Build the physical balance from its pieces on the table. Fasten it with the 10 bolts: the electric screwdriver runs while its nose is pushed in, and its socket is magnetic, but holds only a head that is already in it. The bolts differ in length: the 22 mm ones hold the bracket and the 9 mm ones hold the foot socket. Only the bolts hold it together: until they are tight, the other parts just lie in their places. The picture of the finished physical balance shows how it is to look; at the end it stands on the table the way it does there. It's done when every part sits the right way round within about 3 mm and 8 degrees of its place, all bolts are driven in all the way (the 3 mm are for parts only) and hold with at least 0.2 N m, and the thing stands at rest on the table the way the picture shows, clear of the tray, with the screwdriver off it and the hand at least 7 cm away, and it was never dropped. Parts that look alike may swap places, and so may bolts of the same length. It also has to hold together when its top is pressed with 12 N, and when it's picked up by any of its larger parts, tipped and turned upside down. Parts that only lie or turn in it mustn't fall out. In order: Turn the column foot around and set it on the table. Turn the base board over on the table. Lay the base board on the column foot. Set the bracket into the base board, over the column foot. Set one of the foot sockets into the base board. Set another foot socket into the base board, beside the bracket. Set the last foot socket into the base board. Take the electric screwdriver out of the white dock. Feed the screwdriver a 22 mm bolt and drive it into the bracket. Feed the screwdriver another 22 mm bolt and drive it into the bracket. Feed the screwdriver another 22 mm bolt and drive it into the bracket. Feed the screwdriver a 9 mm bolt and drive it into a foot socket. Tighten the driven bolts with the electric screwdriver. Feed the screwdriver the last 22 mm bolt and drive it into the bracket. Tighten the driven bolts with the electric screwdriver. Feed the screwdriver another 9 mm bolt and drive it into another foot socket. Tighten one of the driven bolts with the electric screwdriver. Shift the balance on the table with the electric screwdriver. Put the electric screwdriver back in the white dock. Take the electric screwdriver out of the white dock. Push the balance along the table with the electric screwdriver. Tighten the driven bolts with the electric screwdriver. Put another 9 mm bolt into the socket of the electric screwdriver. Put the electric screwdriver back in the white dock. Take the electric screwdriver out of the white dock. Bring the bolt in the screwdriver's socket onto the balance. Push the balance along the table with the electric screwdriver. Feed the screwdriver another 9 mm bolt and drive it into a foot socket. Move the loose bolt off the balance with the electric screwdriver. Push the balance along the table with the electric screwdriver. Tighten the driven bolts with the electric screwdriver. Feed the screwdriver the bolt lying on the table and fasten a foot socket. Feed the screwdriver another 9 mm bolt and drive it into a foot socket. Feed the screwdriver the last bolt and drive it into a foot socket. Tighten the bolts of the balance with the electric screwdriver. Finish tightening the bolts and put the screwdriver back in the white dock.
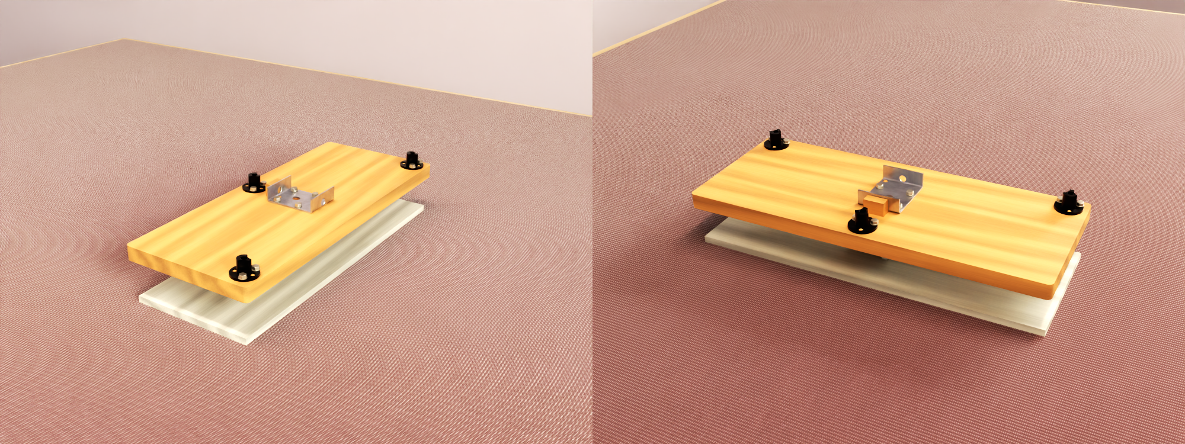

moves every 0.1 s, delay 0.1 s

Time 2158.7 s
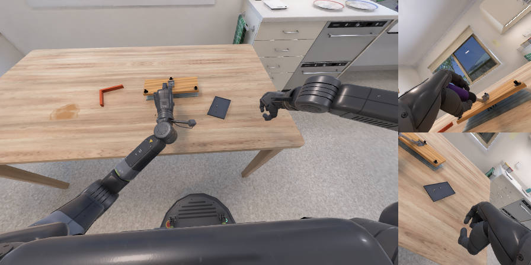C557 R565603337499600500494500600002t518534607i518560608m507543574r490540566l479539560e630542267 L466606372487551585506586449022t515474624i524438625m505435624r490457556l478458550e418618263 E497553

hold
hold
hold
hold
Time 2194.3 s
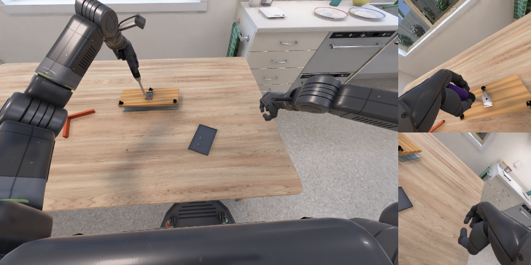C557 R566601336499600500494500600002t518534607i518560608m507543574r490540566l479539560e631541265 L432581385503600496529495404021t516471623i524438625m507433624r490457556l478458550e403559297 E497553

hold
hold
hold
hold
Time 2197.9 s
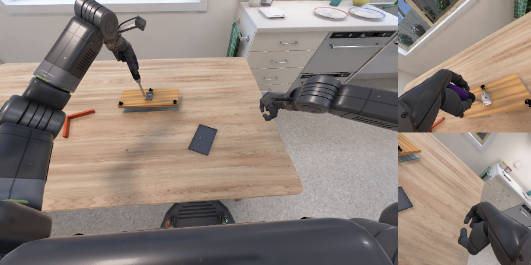C557 R566601336499600500494500600002t518534607i518560608m507543574r490540566l479539560e631541265 L432581383503600496530495405021t516471623i524438625m506433624r490457556l478458550e402560296 E497553

hold
hold
hold
hold
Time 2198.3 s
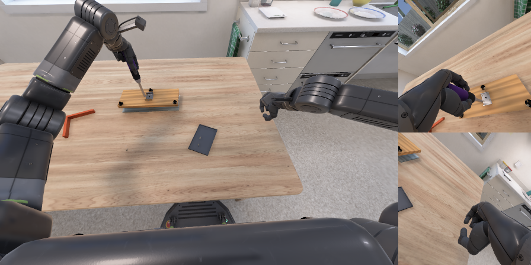C557 R566601336499600500494500600002t518534607i518560608m507543574r490540566l479539560e631541265 L432581383503600496530495405021t516471623i524438625m506433624r490457556l478458550e402560296 E497553

hold
hold
hold
hold
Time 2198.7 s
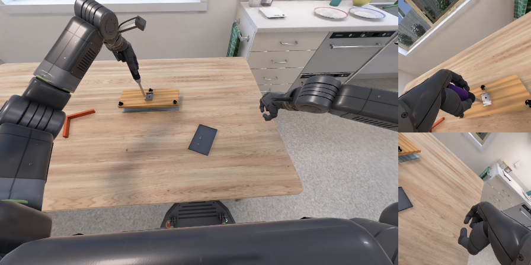C557 R566601336499600500494500600002t518534607i518560608m507543574r490540566l479539560e631541265 L432581383503600496530495405021t516471623i524438625m506433624r490457556l478458550e402560296 E497553

hold
hold
hold
hold
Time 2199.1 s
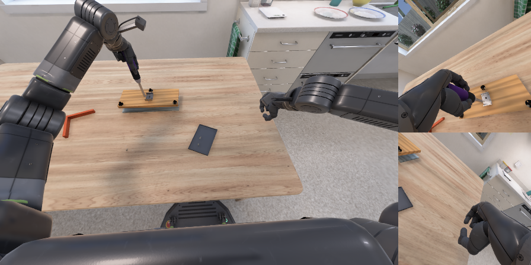C557 R566601336499600500494500600002t518534607i518560608m507543574r490540566l479539560e631541265 L432581383503600496530495405021t516471623i524438625m506433624r490457556l478458550e402560296 E497553

hold
hold
hold
L500499499
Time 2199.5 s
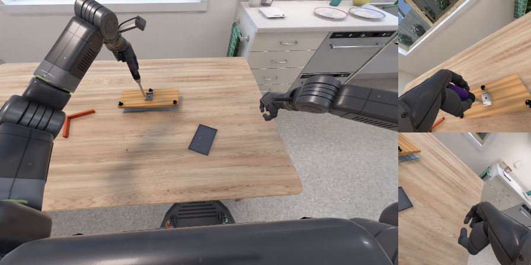C557 R566601336499600500494500600002t518534607i518560608m507543574r490540566l479539560e631541265 L432581383503600496530495405021t516471623i524438625m506433624r490457556l478458550e402560296 E497553

L501501499
L501504499
L501506499
L500505499
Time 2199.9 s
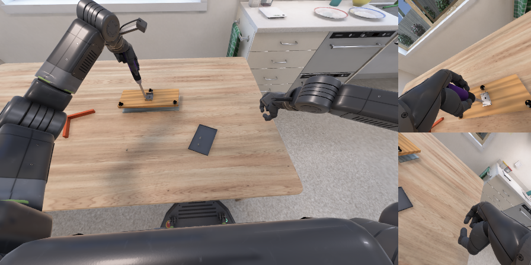C557 R566601336499600500494500600002t518534607i518560608m507543574r490540566l479539560e631541265 L433583383503600496530495405021t516471623i524438625m506433624r490457556l478458550e402561296 E497553

L499503498
L499502498
L500502499
hold
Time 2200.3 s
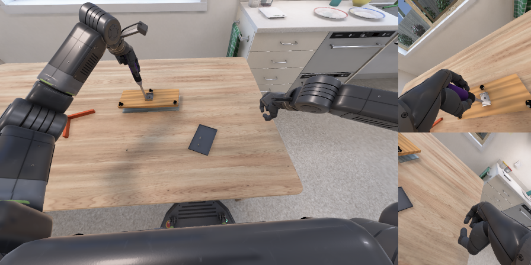C557 R566601336499600500494500600002t518534607i518560608m507543574r490540566l479539560e631541265 L433584383503600496530495405021t516471623i524438625m506433624r490457556l478458550e402562296 E497553

Li499503499
L499502499
hold
hold
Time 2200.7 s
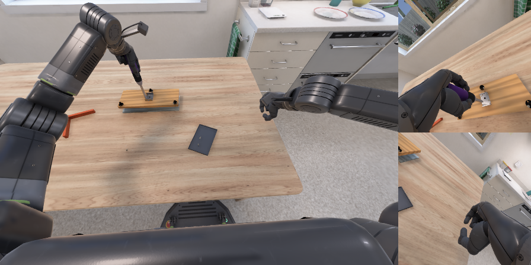C557 R566601336499600500494500600002t518534607i518560608m507543574r490540566l479539560e631541266 L433584383503600496530495405021t516471623i523438625m506433624r490457556l478458550e402562296 E497553

L499503498t501474490i499506498m499516493
L499507498t501472489i499508498m499517493
L499510498t501469487i499510497m500520492
L498510497
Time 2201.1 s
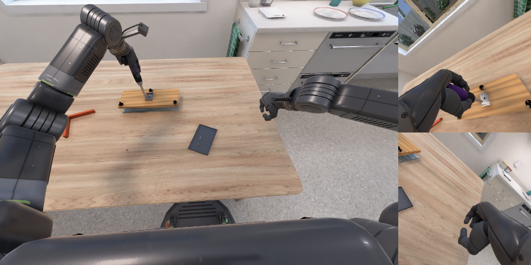C557 R566601336499600500494500600002t518534607i518560608m507543574r490540566l479539560e631541266 L433585383504600497530496405020t516471623i524439625m506433624r490457556l478458550e402563296 E497553

L498510497i498509498
hold
hold
Lm498518492
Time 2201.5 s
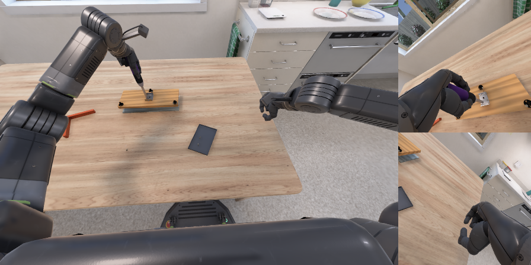C558 R563606335499600500493500600002t518534607i518560608m507543574r490540566l479539560e629546265 L431590380504600497530496405019t516472623i524440625m507434624r490457556l478458550e399568293 E497553

Lt501468487
hold
L499507498t490477490i499509496m500520491
L499507496t485488495m500520491
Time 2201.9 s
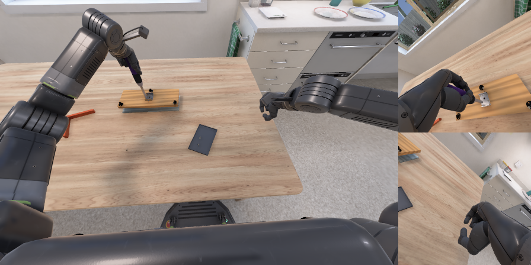C557 R566601336499600500494500600002t518534607i518560608m507543574r490540566l479539560e631541266 L433587383504600497530496405002t528456619i523442624m506435624r489458555l478458550e401564295 E497553

L499508496t485488494i499507497
L498509497t484487494i499506498
L498510497t483487494
L498511497t483487494
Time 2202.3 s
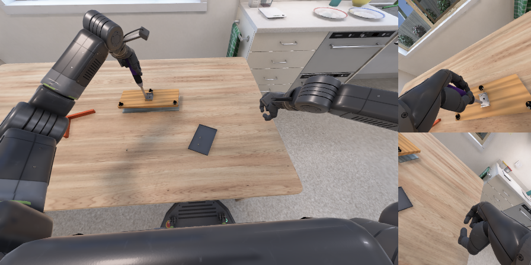C557 R566601337499600500494500600002t518534607i518560608m507543574r490540566l479539560e631541266 L433587383504600498530497405003t527457619i524443624m506435624r489457555l478458550e401564295 E497553

Lt482487493i499504498m499520490
L497512497t481487493
Li499504499m500521490
hold
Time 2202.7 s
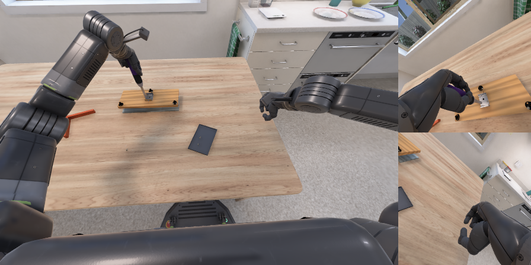C558 R564606335499600500493500600002t518534607i518560608m507543574r490540566l479539560e629546265 L431592381504600499530498405002t526457619i524444623m503435623r489457555l478458550e399569293 E497553

hold
Lt482487494
hold
Lt481488494i500502499m501519491e507513501
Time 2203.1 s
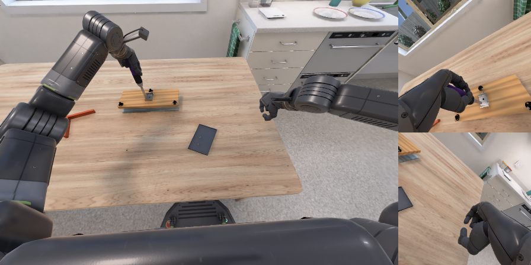C558 R563606335499600500493500600002t518534607i518560608m507543574r490540566l479539560e629546265 L431592381504600499530498405002t526457619i523444624m504435623r489457555l478458550e399569293 E497553

L497509496t481490495i500501499
L497506496t493489496i498507497m501513496
L497503497t492490496i498506497m500512496
L497501497m500513496
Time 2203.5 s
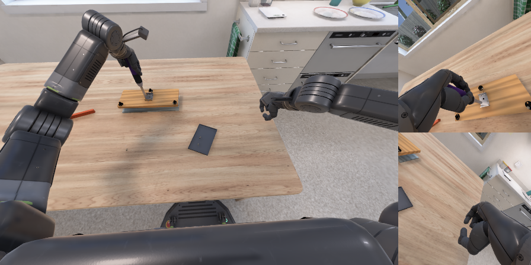C557 R565601337499600500494500600002t518534607i518560608m507543574r490540566l479539560e631541266 L433586383504600498529497404003t527457619i523444623m506435624r489457555l478458550e402567295 E497553

L498501497t491492497
hold
Li499506498
Li499505498
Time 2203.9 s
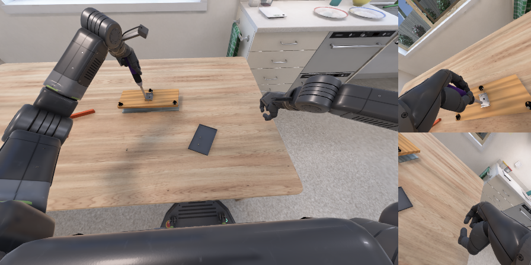C557 R566601336499600500494500600002t518534607i518560608m507543574r490540566l479539560e631541266 L433586382504600498530497405003t527457619i523443623m506435624r489457555l478458550e402566295 E497553

Lt490492497
L498504497t495495498i499503499m500509497
Lt498498500i500501500m500503500
L498503497t500501500i500499500m500499500
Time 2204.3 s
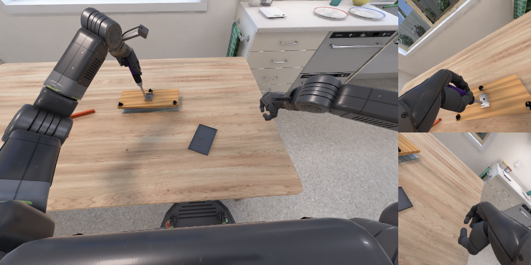C557 R566601336499600500494500600002t518534607i518560608m507543574r490540566l479539560e631541265 L433586382504600498530497405003t528458619i524443623m506435625r489457555l478458550e403566295 E497553

Li500499500m500499500
Lt498502501i500498500m500498500
Lt498503501i500498500m500498500
Lt495511503i500492501m500494500r500501502l500501501
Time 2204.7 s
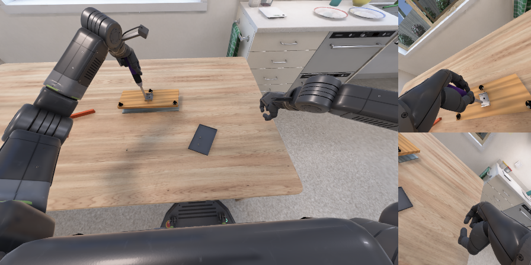C557 R566601336499600500494500600002t518534607i518560608m507543574r490540566l479539560e631541266 L433586382504600497530496405007t529458620i524441624m506432625r489457555l478458550e403566296 E497553

Lt491517504i500489501r500502507l501503503
Lt486519504i499489501m500497500l500501504
Lt486516502i500495500m500501500r501501506l501501506
Lt488511500i500499500m500502500r501500509
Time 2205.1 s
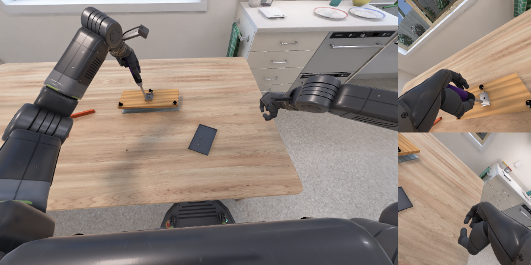C557 R566601336499600500494500600002t518534607i518560608m507543574r490540566l479539560e631541266 L433586382503600496530495405034t518477624i524429625m506427625r489460560l478460554e403566296 E497553

Lt492507500r501500509l500500503
Lt495503500r500500508l500500502
Lt499499500r500499506
Lt501497500
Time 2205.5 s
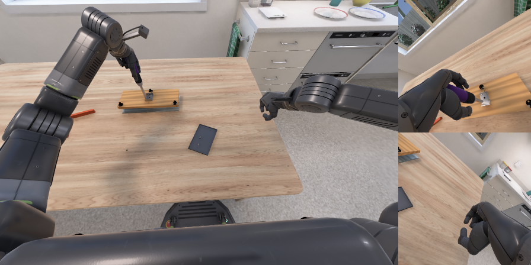C557 R566601336499600500494500600002t518534607i518560608m507543574r490540566l479539560e631541266 L433586382503600496530495405042t508486624i524429625m506429625r490460569l478460558e403566296 E497553

Lt502495500r500499502l501500501
Lt503495501r500498501
Lt504494501
Lt504495500r500499500
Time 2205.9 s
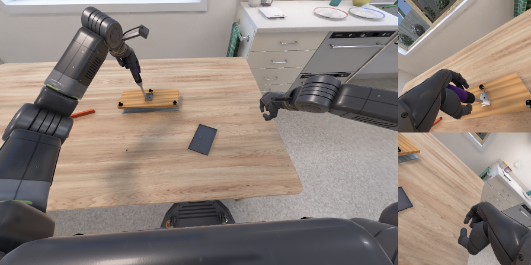C557 R566601336499600500494500600002t518534607i518560608m507543574r490540566l479539560e631541266 L433586382503600496530495405037t511481625i524429625m506429625r490459571l479460559e403566296 E497553

Lt503496500
Lt502497500r500500499
L499502499t501497500
L499501499r500500498
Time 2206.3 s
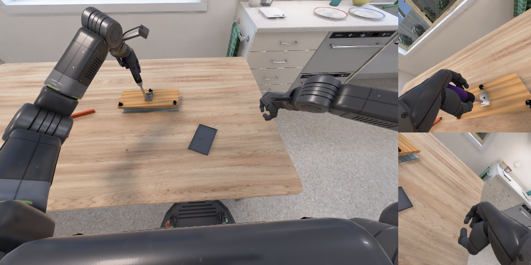C557 R566601336499600500494500600002t518534607i518560608m507543574r490540566l479539560e631541266 L433586382503600496530495405033t515477625i524429625m506429625r490459570l479460559e403566296 E497553

L497500496498500502500
L495500493495501506500r500501497
L495500493494501506500r500501497
L496500496t500499499
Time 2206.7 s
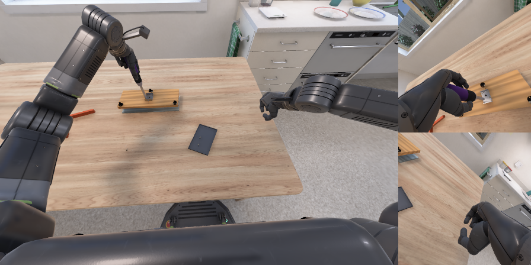C557 R566601336499600500494500600002t518534607i518560608m507543574r490540566l479539560e631541266 L432585380497600491529492405032t515476625i524429625m506429625r490459567l479460559e404564297 E497553

L498501499499500501500
L498502499t500500499
Li500500501
L499503499
